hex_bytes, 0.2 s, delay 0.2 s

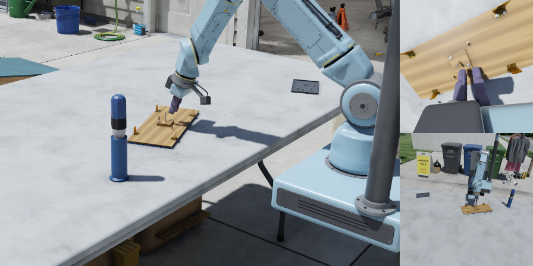R -55 624 1748, -29 95 14, 42 -1 91, 11. Base. Camera 680, 1 37 93, 100 -4 0

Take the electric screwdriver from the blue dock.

8437E17458067FF7F2D8D800800800
